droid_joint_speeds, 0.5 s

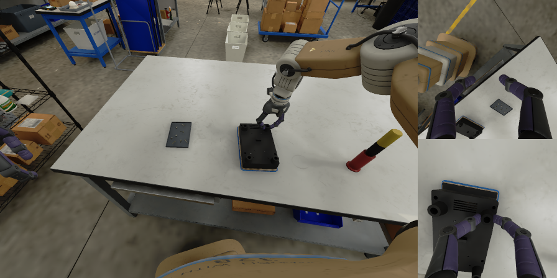R joints 99 29 -129 60 -59 18 -135, 512 -385 64, 8 -4 -100, -16 -99 2, 17, tips 0 -18 145, 0 16 146. L joints 139 35 -123 109 -76 34 3, 370 290 277, 0 1 -100, 90 43 0, 44, tips 0 30 146, 0 -30 146. Torso joints 471. Base. Head -15 50. Camera 99 -20 575, 62 -17 -77, -26 -97 0

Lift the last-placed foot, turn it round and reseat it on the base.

[0.00, 0.00, -0.01, -0.01, 0.00, 0.01, -0.02, 0.99, 0.000, 0.000, 0.000, 0.000, 0.000, 0.000, 0.00, 0.00, 0.00, 0.00, 0.00, 0.00, 0.00, 0.65, 0.000, 0.000, 0.000, 0.000, 0.000, 0.000, 0.000, 0.000, 0.000, 0.000, 0.00, 0.00]
